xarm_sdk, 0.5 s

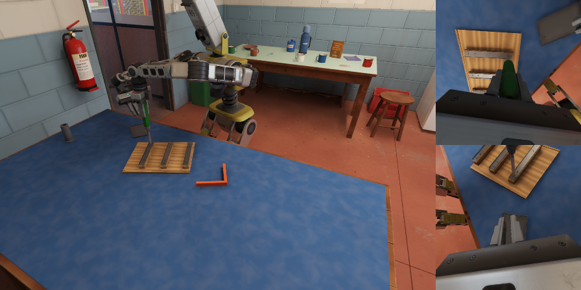R 422 -259 127, 0 65 -76, 100 0 0, 12. L 464 -68 207, 0 0 -100, -83 -56 0, 28. Base. Camera 977 959 734, -59 -60 -55, -71 70 -1
right.set_servo_cartesian([422.2, -258.7, 126.7, 179.8, -40.4, 90.2])
right.set_gripper_position(91)
left.set_servo_cartesian([464.1, -67.7, 206.7, -180.0, 0.1, -56.0])
left.set_gripper_position(214)
base.move(0.0, 0.0, 0.0)

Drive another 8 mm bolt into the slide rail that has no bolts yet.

right.set_servo_cartesian([422.0, -258.8, 126.8, 179.8, -40.4, 90.1])
left.set_servo_cartesian([463.5, -68.6, 200.8, -179.7, 0.2, -56.0])
left.set_gripper_position(0)
